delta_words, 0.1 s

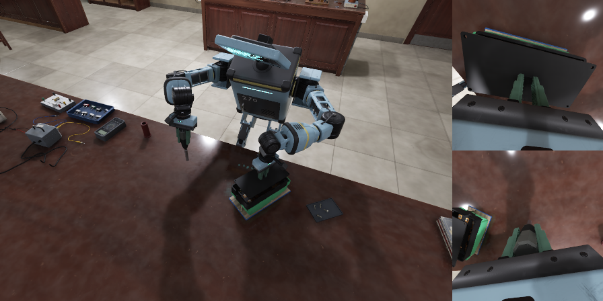R -177 706 742, -6 98 -20, -96 0 28, 29. L 179 838 655, 0 100 0, -82 0 -57, 17. Base. Camera 1009, 1 72 70, 100 -1 0

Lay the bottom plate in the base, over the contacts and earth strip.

R up 2 tipaway 0 close 10 L left 4 down 19 near 2 tipaway 0 close 17
